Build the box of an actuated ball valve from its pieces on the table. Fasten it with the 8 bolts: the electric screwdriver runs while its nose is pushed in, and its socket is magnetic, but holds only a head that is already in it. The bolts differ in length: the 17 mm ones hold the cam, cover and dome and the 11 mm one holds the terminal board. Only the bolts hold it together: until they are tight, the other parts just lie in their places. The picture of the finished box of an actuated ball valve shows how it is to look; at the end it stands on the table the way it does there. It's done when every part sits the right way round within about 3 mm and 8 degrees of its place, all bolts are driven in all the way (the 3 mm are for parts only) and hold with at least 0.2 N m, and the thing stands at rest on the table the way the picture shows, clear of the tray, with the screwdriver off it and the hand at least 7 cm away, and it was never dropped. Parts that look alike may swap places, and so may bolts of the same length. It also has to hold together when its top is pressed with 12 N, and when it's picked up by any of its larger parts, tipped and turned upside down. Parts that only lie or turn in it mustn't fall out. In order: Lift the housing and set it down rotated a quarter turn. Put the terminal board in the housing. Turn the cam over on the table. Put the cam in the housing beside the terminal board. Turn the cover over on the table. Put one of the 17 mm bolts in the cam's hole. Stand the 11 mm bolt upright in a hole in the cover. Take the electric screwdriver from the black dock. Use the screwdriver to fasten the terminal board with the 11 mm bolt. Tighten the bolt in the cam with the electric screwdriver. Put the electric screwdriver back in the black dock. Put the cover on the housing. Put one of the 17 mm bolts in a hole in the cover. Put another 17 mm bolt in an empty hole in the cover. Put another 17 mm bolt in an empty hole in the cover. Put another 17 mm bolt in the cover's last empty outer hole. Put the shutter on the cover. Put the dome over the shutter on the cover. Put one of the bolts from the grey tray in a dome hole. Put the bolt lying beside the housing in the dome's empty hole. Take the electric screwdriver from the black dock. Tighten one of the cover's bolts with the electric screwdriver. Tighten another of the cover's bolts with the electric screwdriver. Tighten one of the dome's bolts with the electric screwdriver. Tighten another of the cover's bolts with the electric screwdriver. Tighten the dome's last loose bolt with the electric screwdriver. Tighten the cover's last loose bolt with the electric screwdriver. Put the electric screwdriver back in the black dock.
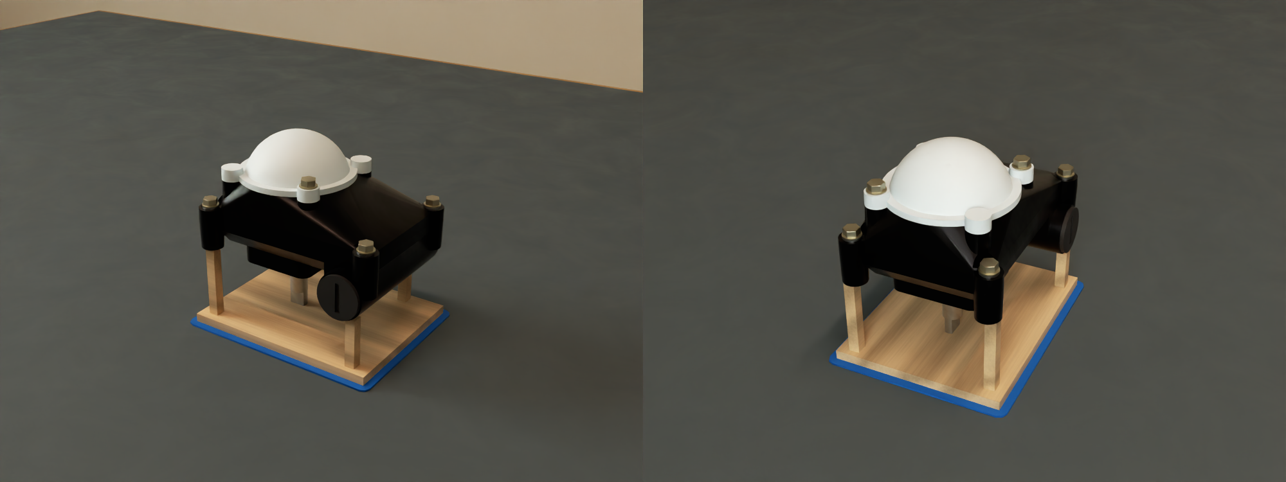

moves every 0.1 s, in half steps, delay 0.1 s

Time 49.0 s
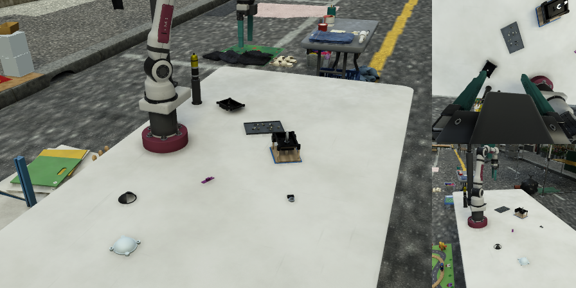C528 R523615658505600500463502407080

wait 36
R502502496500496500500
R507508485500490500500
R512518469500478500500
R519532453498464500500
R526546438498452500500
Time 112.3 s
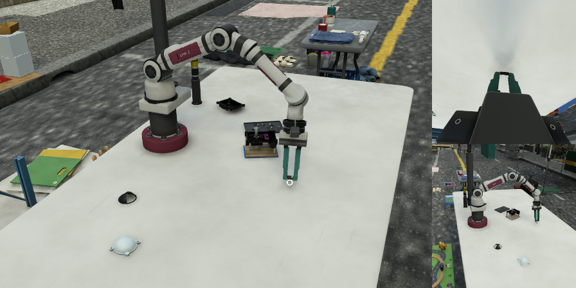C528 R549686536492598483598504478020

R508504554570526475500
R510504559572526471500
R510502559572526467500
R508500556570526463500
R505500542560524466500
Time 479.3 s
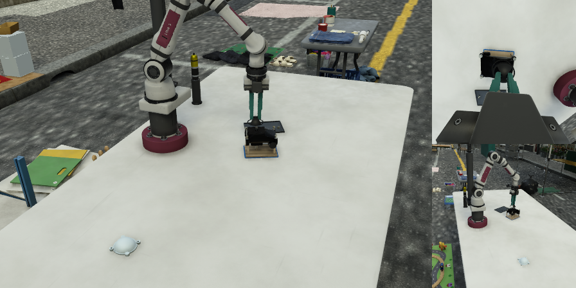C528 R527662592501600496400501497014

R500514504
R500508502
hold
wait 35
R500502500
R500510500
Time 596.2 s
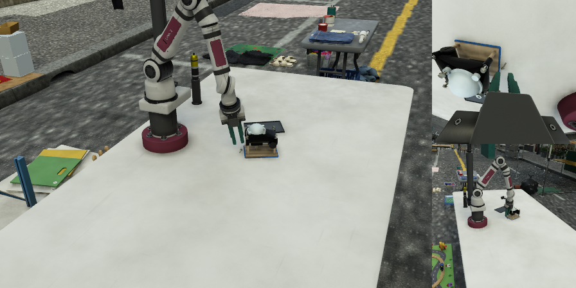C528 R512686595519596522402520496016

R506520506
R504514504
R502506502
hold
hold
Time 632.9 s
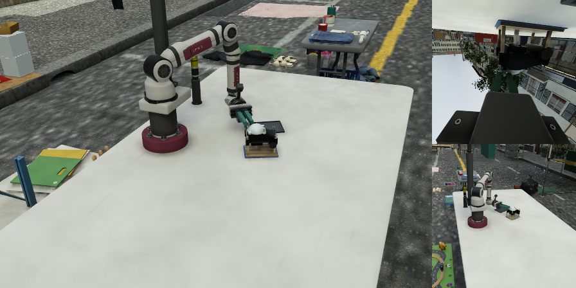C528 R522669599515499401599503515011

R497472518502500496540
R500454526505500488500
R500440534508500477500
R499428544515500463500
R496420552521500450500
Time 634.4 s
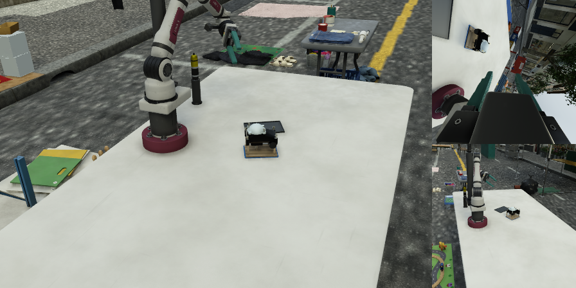C528 R514620647521541411524410464051

R467476595548538438500
R461484595548542440500
R457494597548546444500
R455504597549550450500
R451512596549554454500
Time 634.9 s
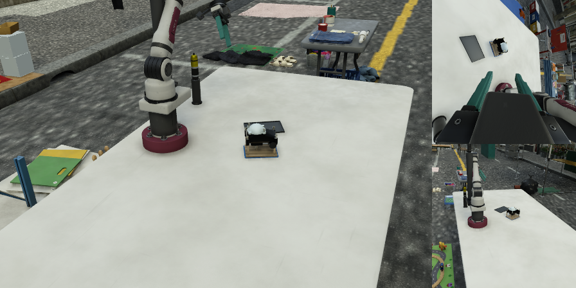C528 R505615669520562424465432435051

R446516592547556461500
R446524588546556467500
R446534584544556471500
R442544582542556477500
R440550580543556481500
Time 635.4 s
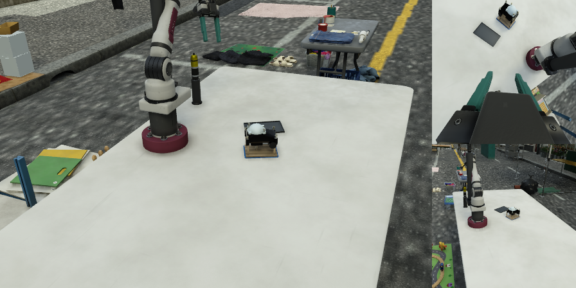C528 R490621694513584448415482450051

R437556579541556487500
R437558575539556491500
R441556566534552496500
R450548554528542500500
R469536538520530501500
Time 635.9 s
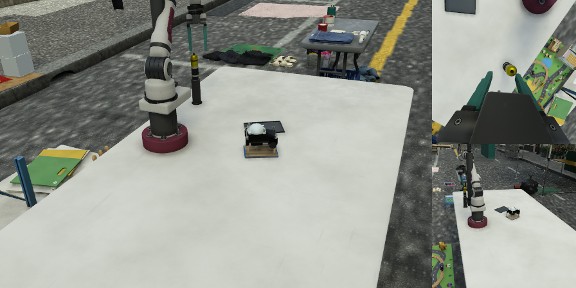C528 R474636712504596471400502493051

R484524523514518501500
R493514511
hold
hold
R502500500500502500500
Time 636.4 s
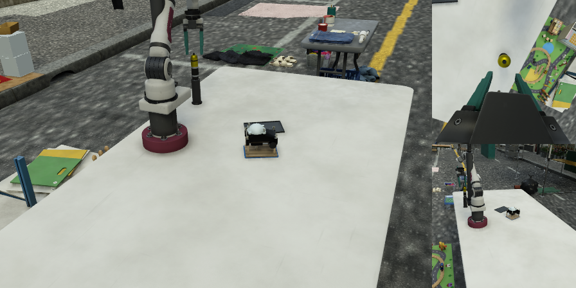C528 R470640717501598479400501504051

hold
hold
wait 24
R500504498
R500510494
R501520490
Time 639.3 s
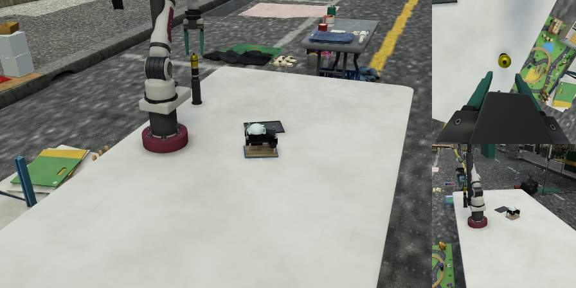C528 R470641716500598479400501505051

R501530486
R499538480502500500500
R496544476
R496544476
R498542478
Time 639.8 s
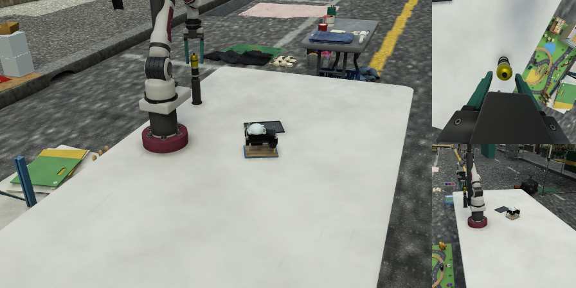C528 R470651711501598480400501505051

R499538484
R499534486
R499528490502500500500
R502522494
R502516496
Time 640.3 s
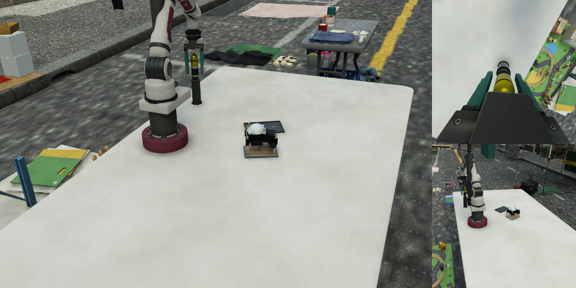C528 R470660708501598480400502505051

R500510498
R500506498
hold
hold
R500498500500500500460
R500500500500500500460
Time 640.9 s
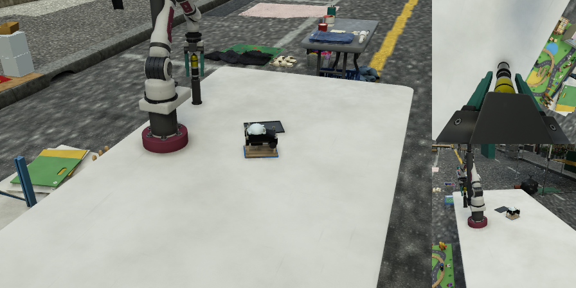C528 R470662707501598481400502505051

R500500500500500500460
R500500500500500500460
R500500500500500500469
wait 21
R500494502498500500500
R500484502
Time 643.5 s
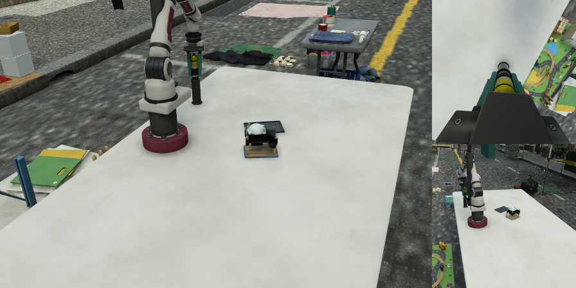C528 R470662707501598481400501505031

R502470504496498502500
R505452508492498503500
R505438510490500503500
R505430512490500503500
R505424512490500503500
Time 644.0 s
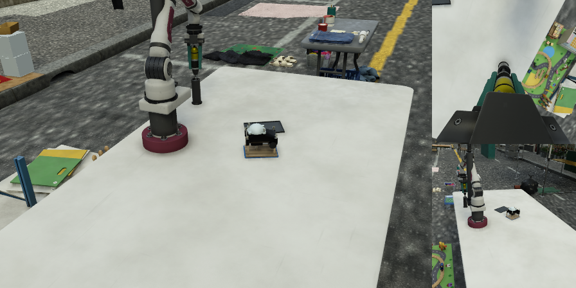C528 R471654708499597476400500504031

R503422514492500501500
R511430509494498502500
R522440504496494504500
R542456495500490506500
R563470486502484506500
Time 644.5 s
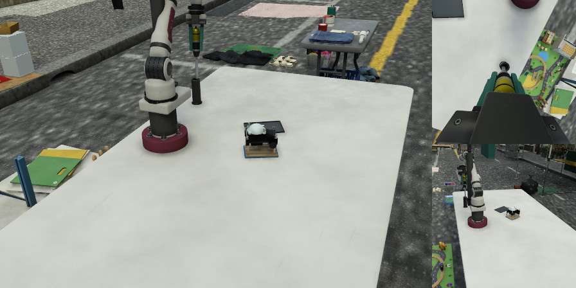C528 R473633711497595470400497502031

R583486476507478508500
R594496467509472507500
R595502455509470507500
R590506443508470505500
R588506438510470505500
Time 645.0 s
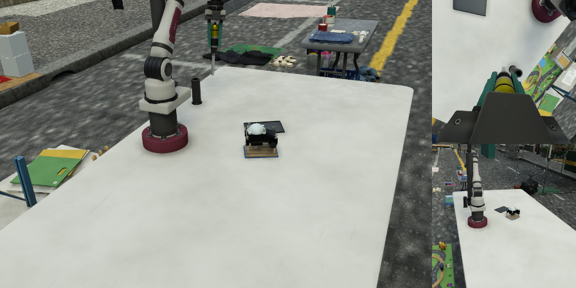C528 R495630704495597476402490481031

R586504436510470503500
R583502430510470501500
R581500426508470501500
R579500420508470499500
R576502416508470499500
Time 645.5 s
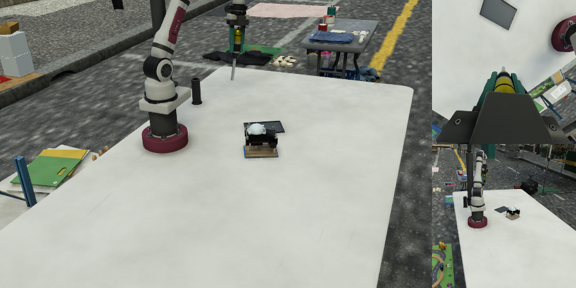C528 R515631688496599484410490457031

R572502413508470497500
R568498411506470496500
R562498411506470496500
R560498412506470496500
R552500406504470494500
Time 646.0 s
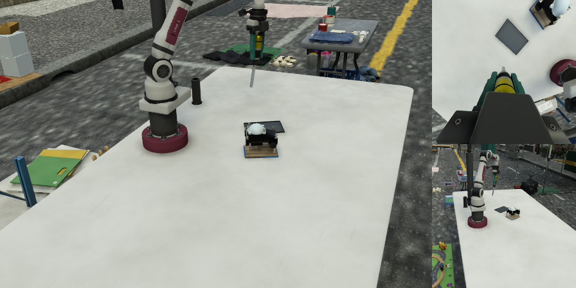C528 R535632663501600492427496432031

R543502403501470492500
R537504397501470492500
R533504393499470492500
R526502390497470490500
R518498392497472490500
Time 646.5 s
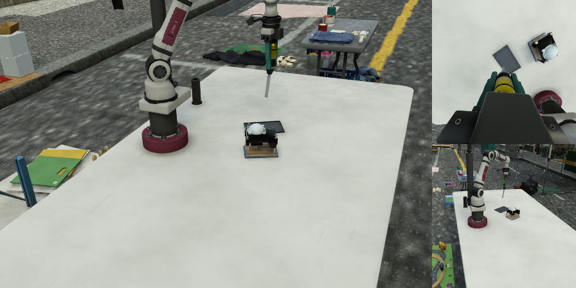C528 R547633637508600498448502415031

R510498393495472490500
R503498394493472492500
R497502402493474492500
R496508416493478492500
R496514440494486494500
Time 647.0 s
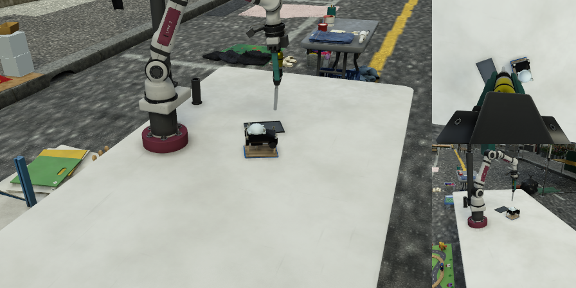C528 R549633610517599499472504404030

R495520464494492498500
R495522482496494498500
R496516494
R496508498500500500500
R498502500
